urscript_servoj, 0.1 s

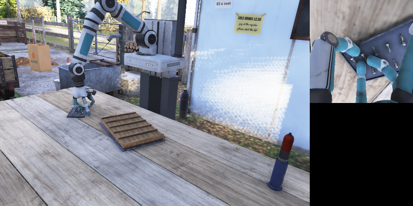R joints 9 50 107 1 30 27, 515 -71 769, -12 3 -99, 79 -60 -11, 20, tips 0 -18 133, 112 -37 129, 11 14 132, -11 15 132, -112 -36 130. Torso joints 716. Base. Camera 1206 1059 1293, -72 -60 -34, -65 75 5
servoj([0.1607, 0.8794, 1.8638, 0.0152, 0.5175, 0.4653])
rq_move(223)
set_thumb([0.000, -0.018, 0.133])
set_index([0.112, -0.037, 0.129])
set_middle([0.011, 0.014, 0.132])
set_ring([-0.011, 0.015, 0.132])
set_little([-0.112, -0.036, 0.130])
set_torso([0.716])
set_base([0.000, 0.000, 0.0000])

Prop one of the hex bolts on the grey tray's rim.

servoj([0.1583, 0.8909, 1.8595, 0.0186, 0.5073, 0.4644])
set_index([0.113, -0.037, 0.130])
set_ring([-0.011, 0.014, 0.132])
set_little([-0.113, -0.036, 0.129])
